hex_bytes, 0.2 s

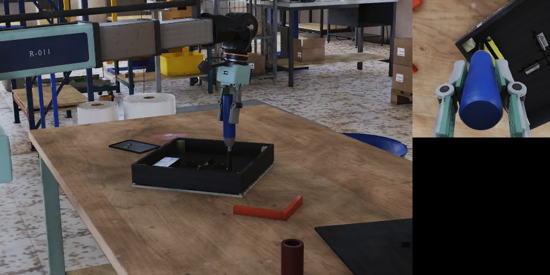R 47 381 1707, -14 98 -10, -61 -1 80, 31. Base. Camera 583, -1 25 97, 100 2 0

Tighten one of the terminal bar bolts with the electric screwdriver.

7F17F17FD800800800C69800800800
